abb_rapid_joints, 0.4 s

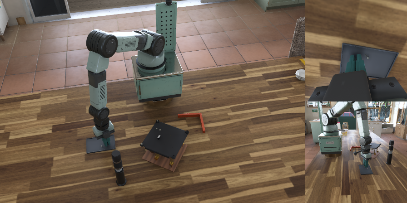R joints 46 56 2 112 7 11 -73, 315 -327 20, 6 2 -100, 35 -94 0, 6. Camera 1272 -223 1213, -71 11 -70, 18 98 -3
MoveAbsJ [46.5,56.3,2.0,112.1,6.9,10.5,-72.7], vmax, fine, tool0;
g_MoveTo 6.2;

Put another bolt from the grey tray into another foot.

MoveAbsJ [46.8,48.9,7.5,117.6,14.6,7.6,-65.0], vmax, fine, tool0;
g_MoveTo 0.1;
